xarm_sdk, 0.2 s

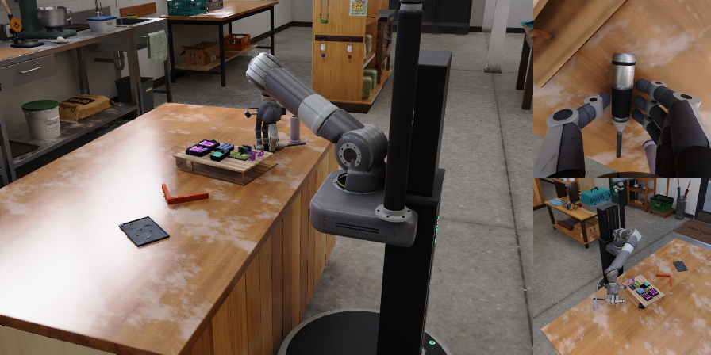R 520 -492 27, 1 1 -100, 62 -79 0, 40, tips 0 -33 176, 30 31 178, 0 30 178, -30 30 178. Base. Camera -206 1396 751, 34 -86 -39, -93 -36 -2
arm.set_servo_cartesian([520.3, -491.6, 26.6, 179.9, -0.6, 38.2])
arm.set_gripper_position(221)
arm.move_thumb(0.0, -32.8, 176.2)
arm.move_index(30.3, 30.5, 178.1)
arm.move_middle(0.0, 30.1, 177.9)
arm.move_ring(-30.3, 30.0, 177.7)
base.move(0.0, 0.0, 0.0)

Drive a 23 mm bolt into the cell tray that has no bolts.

arm.set_servo_cartesian([519.8, -492.1, 25.9, 179.7, -0.1, 38.2])
arm.set_gripper_position(223)
arm.move_thumb(0.0, -32.2, 176.1)
arm.move_index(30.3, 30.4, 178.2)
arm.move_middle(0.0, 29.6, 177.8)
arm.move_ring(-30.3, 29.5, 177.6)
base.move(-0.1, 0.0, 0.0)
